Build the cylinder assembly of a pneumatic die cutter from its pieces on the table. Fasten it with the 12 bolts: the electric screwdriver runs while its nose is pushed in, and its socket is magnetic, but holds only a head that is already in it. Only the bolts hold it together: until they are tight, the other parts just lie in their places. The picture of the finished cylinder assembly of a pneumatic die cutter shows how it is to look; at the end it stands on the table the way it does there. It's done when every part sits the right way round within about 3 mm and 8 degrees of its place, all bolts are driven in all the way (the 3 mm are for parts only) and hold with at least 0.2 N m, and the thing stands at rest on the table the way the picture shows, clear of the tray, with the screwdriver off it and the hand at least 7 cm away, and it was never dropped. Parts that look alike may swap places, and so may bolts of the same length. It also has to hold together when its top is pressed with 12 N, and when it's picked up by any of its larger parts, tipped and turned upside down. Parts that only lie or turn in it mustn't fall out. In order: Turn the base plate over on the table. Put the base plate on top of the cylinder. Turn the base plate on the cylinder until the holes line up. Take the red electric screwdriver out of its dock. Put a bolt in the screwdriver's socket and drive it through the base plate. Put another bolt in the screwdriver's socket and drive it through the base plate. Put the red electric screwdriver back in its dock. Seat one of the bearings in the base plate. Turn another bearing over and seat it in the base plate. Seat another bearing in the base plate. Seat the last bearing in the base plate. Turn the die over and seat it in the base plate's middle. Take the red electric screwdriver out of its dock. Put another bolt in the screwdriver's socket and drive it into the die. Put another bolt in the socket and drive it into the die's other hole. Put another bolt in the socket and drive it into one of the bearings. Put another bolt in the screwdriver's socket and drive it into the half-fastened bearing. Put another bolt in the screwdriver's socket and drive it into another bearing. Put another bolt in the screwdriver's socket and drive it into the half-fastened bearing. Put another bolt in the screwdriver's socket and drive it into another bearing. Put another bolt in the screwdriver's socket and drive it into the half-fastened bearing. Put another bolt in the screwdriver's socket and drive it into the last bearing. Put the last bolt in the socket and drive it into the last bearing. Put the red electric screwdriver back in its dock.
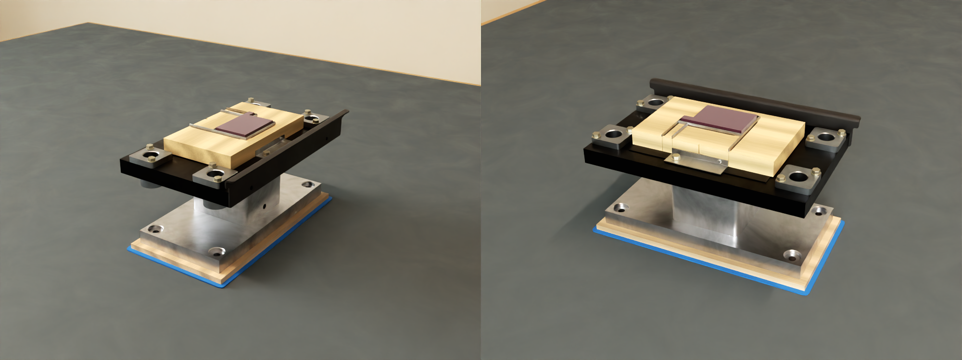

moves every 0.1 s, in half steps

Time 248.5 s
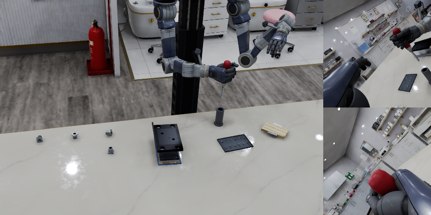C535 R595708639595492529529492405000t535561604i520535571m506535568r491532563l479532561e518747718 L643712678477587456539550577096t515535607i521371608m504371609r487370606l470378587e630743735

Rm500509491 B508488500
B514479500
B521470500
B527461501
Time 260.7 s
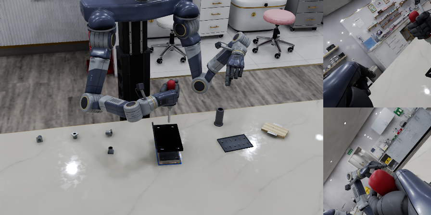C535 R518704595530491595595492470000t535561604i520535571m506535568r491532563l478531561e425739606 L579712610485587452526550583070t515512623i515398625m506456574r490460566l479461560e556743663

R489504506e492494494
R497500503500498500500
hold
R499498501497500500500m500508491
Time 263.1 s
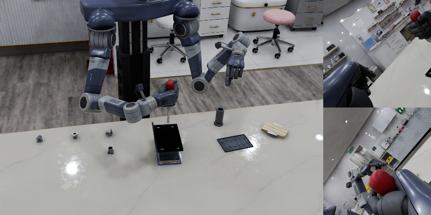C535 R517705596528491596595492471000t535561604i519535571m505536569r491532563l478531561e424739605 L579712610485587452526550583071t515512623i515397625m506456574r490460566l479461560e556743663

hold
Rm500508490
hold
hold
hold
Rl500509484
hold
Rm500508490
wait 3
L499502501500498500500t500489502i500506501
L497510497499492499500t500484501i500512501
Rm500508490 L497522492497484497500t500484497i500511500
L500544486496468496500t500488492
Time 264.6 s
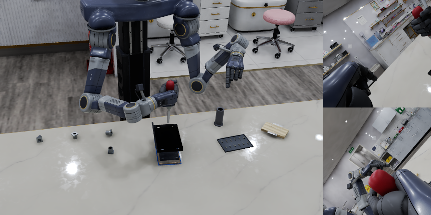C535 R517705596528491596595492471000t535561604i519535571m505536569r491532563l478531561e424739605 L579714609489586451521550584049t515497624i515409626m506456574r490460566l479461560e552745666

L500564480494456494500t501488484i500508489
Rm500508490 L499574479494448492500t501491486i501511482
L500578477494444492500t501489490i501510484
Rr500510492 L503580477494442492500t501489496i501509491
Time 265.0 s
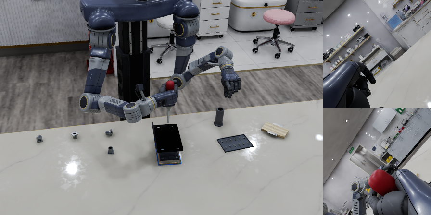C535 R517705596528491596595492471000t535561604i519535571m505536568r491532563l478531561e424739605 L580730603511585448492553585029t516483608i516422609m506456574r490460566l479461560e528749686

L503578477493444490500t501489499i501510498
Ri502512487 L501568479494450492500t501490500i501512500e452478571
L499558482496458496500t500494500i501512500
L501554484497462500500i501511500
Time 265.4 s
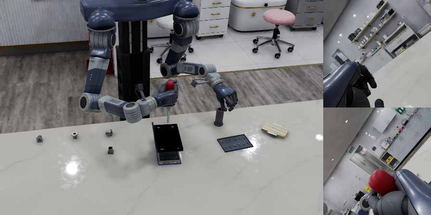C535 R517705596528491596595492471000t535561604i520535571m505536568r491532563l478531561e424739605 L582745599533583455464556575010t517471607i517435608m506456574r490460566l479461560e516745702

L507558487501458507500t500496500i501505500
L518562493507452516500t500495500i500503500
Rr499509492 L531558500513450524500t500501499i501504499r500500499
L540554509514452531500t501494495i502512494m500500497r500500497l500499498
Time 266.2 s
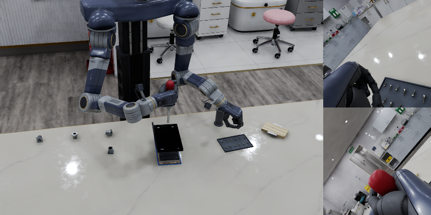C535 R517705596528491595595492471000t535561604i520535571m505536568r491532563l478531561e424739605 L593771601517598491409519537000t518461603i520450604m506456571r490460563l479460557e533749686

Ri501512487 L523544511511470525500r500500502l500500502
L514536509508478517500t500500501r500500502l500500502
Rl500509484 L506526506504488510500m500500502
L503516503501496504500r500500501
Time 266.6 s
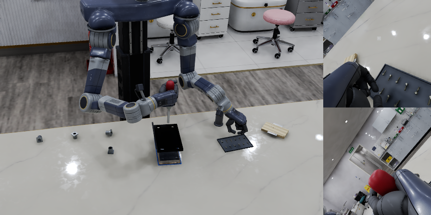C535 R517705596528491595595492471000t535561604i520535571m505536568r491532563l478531561e424739605 L597779603504600499402504521000t517464606i518442608m506456573r490460566l479461559e541749681

L499508501
Rr499509492
Rm500508491
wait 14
Rr499509491
hold
hold
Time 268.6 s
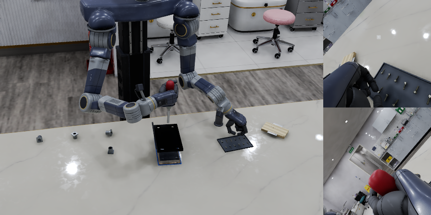C535 R517705596528491596595492471000t535561604i520535571m505536568r491532563l478531560e424739605 L596780603503600499402503521000t517464606i518442608m506457574r490460566l479461560e541749681

hold
hold
hold
hold
Rr499510492
Rm500509492
hold
hold
hold
hold
Rm501508490
hold
Rm500507490
hold
hold
hold
Rm500507490
hold
Rl501510485
Rm500508490
hold
hold
hold
hold
hold
Rl500509485
hold
hold
Rm501508489
hold
hold
Rm500508490
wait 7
Rm500508491
hold
hold
hold
hold
Rl500509485
hold
Rm499508491r500510492
hold
Ri502511486
hold
Rm500508491
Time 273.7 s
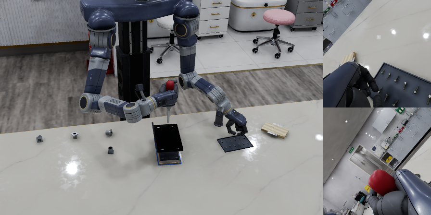C535 R517705596528491595595492471000t535561604i520535571m505536569r491532563l478531560e424739605 L596780603503600499402503521000t517464606i518442608m506457574r490460566l479461560e541749681

hold
hold
Rr499509492
hold
hold
Ri501512487
hold
Rm501508490
hold
hold
hold
hold
Rm500508490
hold
Rr499509492
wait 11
Rm499508490
hold
hold
hold
hold
Rm500508490
hold
hold
hold
Rm501508489
hold
hold
Rm500508490 L500500503500498500500
L500504503501496499500
L497508503500496497500
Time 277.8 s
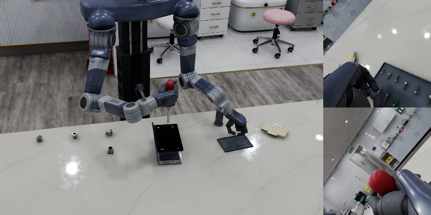C535 R517705596528491595595492471000t535561604i520535571m506535568r491532563l478531560e424739605 L597781603503600500402503520000t517464606i518442608m506457574r490460566l479461560e541749681

L496510501499494499500
L497510503499494499500
L497508503500494497500
Rl501510486 L497510503500494497500
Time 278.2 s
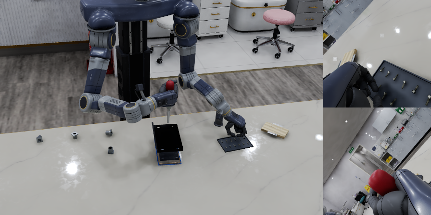C535 R517705596528491596595492471000t535561604i520535571m506535568r491532563l478531560e424739605 L596783603505600499401505515000t517464606i518442608m506457574r490460566l479461560e541749681

Rm500508491 L499510501500494497500
L497510503499494499500
L497510503499494499500
L497510503
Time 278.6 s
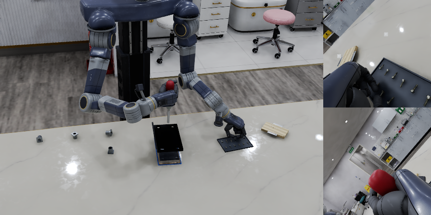C535 R517705596528491595595492471000t535561604i520535571m506536568r491532563l478531561e424739605 L596786603506600499401506511000t517464606i518442608m506457574r490460566l479461560e541749681

Rl500509485 L497508500501498499500
L499506501
L500504500
L501504501
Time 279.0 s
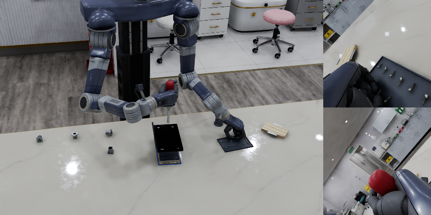C535 R517705596528491595595492471000t535561604i520535571m506536568r491532563l478531561e424739605 L596787603507600500401507510000t517464606i518442608m506457574r490460566l479461560e541749681

L501504501
L500506503
L499498501
L500498503t500500501
Rl500509485
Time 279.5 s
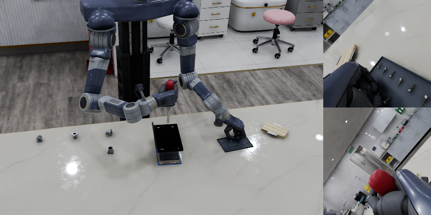C535 R517705596528491595595492471000t535561604i520535571m506536568r491532563l478531561e424739605 L596787603507600500401507510000t518464606i518442608m506457574r490460566l479461560e541749681

hold
hold
hold
L499500501
Lt500501500
hold
hold
Rm500509491 Lt499501500
hold
hold
hold
hold
Lt500501501
hold
hold
hold
hold
Rm500508490
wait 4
Ri502512488
hold
hold
Lt500502501
hold
hold
hold
Ri501512487 Lt500501500
Rm500507489
hold
hold
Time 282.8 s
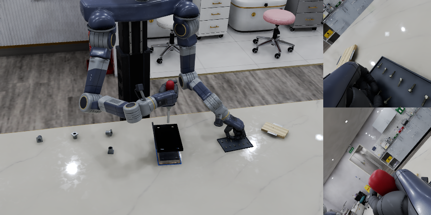C535 R517705596528491596595492471000t535561604i519535571m505535568r491532563l478531561e424739605 L596787603507600500401507510000t518464606i518442608m506457574r490460566l479461560e541749681

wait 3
Rm500508490
hold
hold
Rm500508491 L497502503
L497504503
L497506503t500496501i501505500
hold
Li501505500
L499506504t499497500i500503500
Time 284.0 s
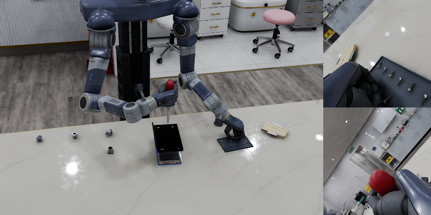C535 R517705596528491595595492471000t535561604i519535571m505536568r491532563l478531561e424739605 L595787603507600500401507510000t518461606i519447608m506457574r490460566l479461560e541749681

Lt500501500i500501500
Lt500499498i500503498m500500499r500500499l500500499
Lt501496497i501505497m500500497r500500497l500500497
Rl500509484 Ll501500497
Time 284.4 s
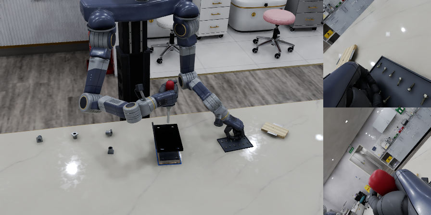C535 R517705596528491595595492471000t535561604i519535571m505536568r491532563l478531561e424739605 L595788603507600500401507510000t518461605i519447607m506457573r490460565l479461558e541749681

Lm500500497r500500497
L500502503m500500497r500500497l501499498
L500500503m500500497l501500498
L500498503m500500497r500500497l500500498
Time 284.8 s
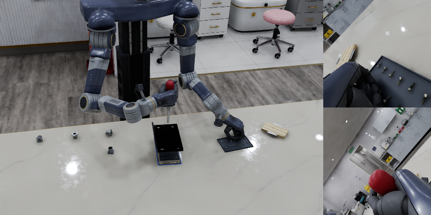C535 R517705596528491595595492471000t535561604i519535571m505536568r491532563l478531560e424739605 L595788603507600500401507510000t518461605i519448607m507456569r490460561l479460555e541749681

L501492504m500500497r500500497l500500498
L500488503m500500497l500500498
L501486501m500500497r500499497l500499498
L500484500t500496498m500500497l500499498
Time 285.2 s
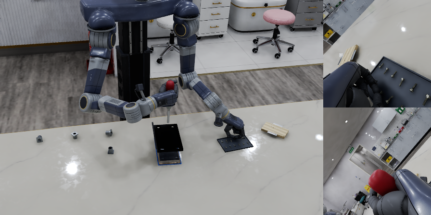C535 R517705596528491596595492471000t535561604i519535571m505536568r491532563l478531560e424739605 L596786603507600500401507510000t518461605i520448607m507456565r490460558l479460553e541749681

L499488501m500499498
Lm500499498r499499499l500499499
Rr499510492 L500498503m500499499
Ri502511486 Lr500498499
hold
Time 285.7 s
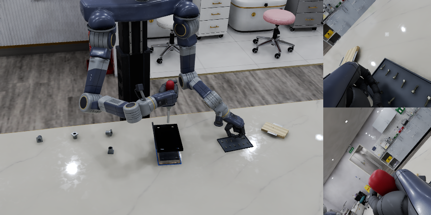C535 R517705596528491596595492471000t535561604i520535571m505536568r491532563l478531560e424739605 L596784603507600500401507510000t518461605i520448607m507455563r490458556l478459551e541749681

hold
hold
R501498499500500500500m500509492 L499494501499500501500
R504500490503502500500 L496486501
R511500477508506503500 L492478500496502504500
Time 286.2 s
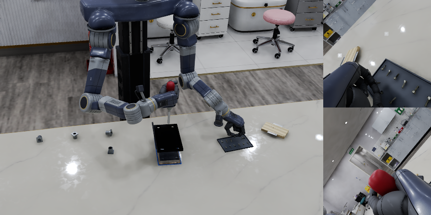C535 R518705594530489595595493470000t535561604i520535571m505536569r491532563l478531560e425739605 L595782603506600499401506510000t518461605i520448607m507455563r490457556l478459551e541749681

R521502459516512504500 L482470499490506510500
R531504441521516504500m500508490 L469464497484510518500
R541506431524518504500l500510485 L452462494477516528500
R548508427528518506500 L441466489473518535500
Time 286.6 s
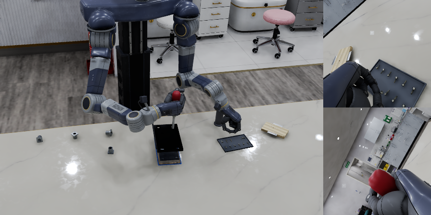C535 R526706580541474588591502459000t535561604i520535571m505536569r491532563l478531560e428737602 L586775601489598485402491519000t518461605i520448607m507455563r490457556l478459551e538749683

R553510422531520506500i501512487m500507490e524484473 L436468481470518541500
R551510421531520506500 L438474472469518545500
R547510419530520507500 L441484463470516549500
R545508421530520507500m500507489 L442490453472514554500
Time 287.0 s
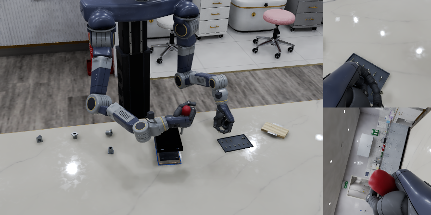C535 R537708561553457573584517449000t535561604i519535571m505536569r491532563l478531560e434734596 L571770593454583469413465536000t518461605i520448607m507455563r490457556l478459551e536749683

R548506418530522507500 L441490446473514555500
R550506420530522507500e535478476 L441492443473514555500
R545504424530520507500 L441492443473514555500
R541502431528520506500 L444494446474512551500
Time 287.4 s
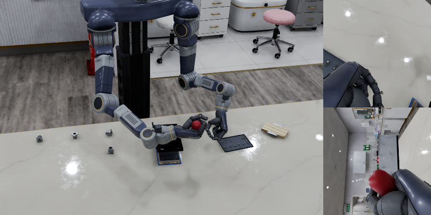C535 R548709542565445553575533443000t535561604i519535571m505536568r491532563l478531560e443729591 L557767581422550462437443553000t518461605i520448607m507455563r490457556l478459551e541749680

R538500436525518506500 L448494453479510544500
R531500449521514504500i502512487 L458496463484508535500i500505497
R521498468514510503500l501510485 L468498476489504525500
R513498484508506503500 L482498487494502514500
